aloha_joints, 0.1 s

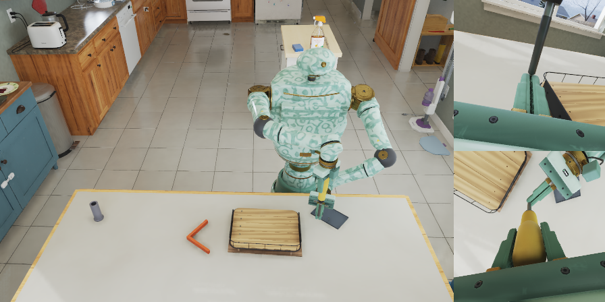R joints 104 1 -87 63 133 -117 56, 541 21 292, 0 0 -100, -71 70 0, 34. L joints 71 18 -120 97 -8 -97 -29, 531 23 112, 96 -26 -6, -26 -97 0, 2. Torso joints 319. Base. Camera 1642 -248 1305, -79 -8 -60, -7 100 -4
[1.235, 0.319, -2.102, 1.698, -0.138, -1.693, -0.513, 0.02, 1.811, 0.017, -1.527, 1.092, 2.321, -2.039, 0.975, 0.31, 0.319, 0.000, 0.000, 0.000]

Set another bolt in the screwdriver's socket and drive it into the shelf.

[1.235, 0.319, -2.100, 1.698, -0.144, -1.698, -0.512, 0.03, 1.805, 0.020, -1.527, 1.096, 2.314, -2.033, 0.972, 0.00, 0.319, 0.000, 0.000, 0.000]
